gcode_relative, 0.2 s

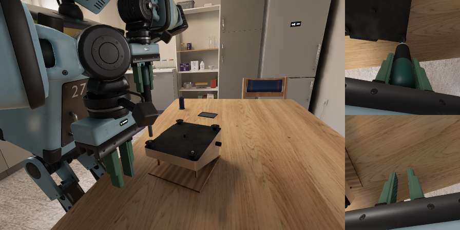R 396 -306 216, 0 0 -100, -18 -98 0, 20. L 339 -50 327, 0 0 -100, -35 -94 0, 33. Base. Camera 566 -530 419, -27 90 -34, 96 27 -7

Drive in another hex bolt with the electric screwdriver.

T2 G91 G1 X-1.1 Y0.6 Z-2.2 A0.0 B0.0 C0.0 S22.6
